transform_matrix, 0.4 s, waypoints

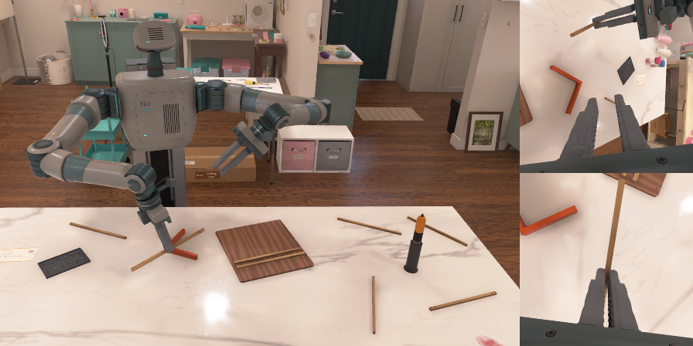R 695 -65 909, 1 24 -97, 96 27 8, 6. L 539 139 1083, -1 -76 -65, -1 -65 76, 26. Base. Camera 1899 -187 1775, -84 29 -45, 31 95 3
right matrix: -0.279 0.960 0.012 0.695 0.933 0.268 0.242 -0.065 0.229 0.079 -0.970 0.909; gripper: 0.006
left matrix: 1.000 -0.015 -0.007 0.539 -0.015 -0.652 -0.758 0.139 0.007 0.758 -0.652 1.083; gripper: 0.026
base: 0.000 0.000 0.000

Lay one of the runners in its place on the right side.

right matrix: -0.709 0.705 0.007 0.627 0.654 0.654 0.381 0.003 0.264 0.274 -0.925 0.971; gripper: 0.000
left matrix: 1.000 -0.003 -0.006 0.537 -0.006 -0.574 -0.819 0.115 -0.001 0.819 -0.574 1.090
base: 0.000 -0.001 0.000
